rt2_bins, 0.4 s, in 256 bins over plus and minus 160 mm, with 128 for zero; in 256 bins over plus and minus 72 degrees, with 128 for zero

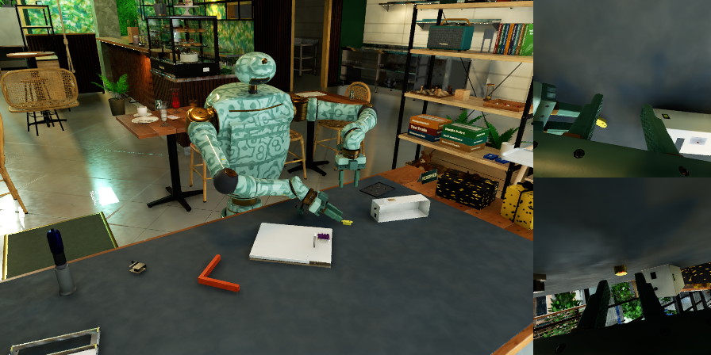R 522 142 791, 61 61 -50, -71 70 -1, 34. L 459 241 882, 0 0 -100, 42 91 0, 50. Base. Camera 1487 -775 1505, -79 48 -39, 52 85 0

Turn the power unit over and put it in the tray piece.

0 140 141 118 128 128 127 190 128 128 128 128 128 128 138 128 128 128
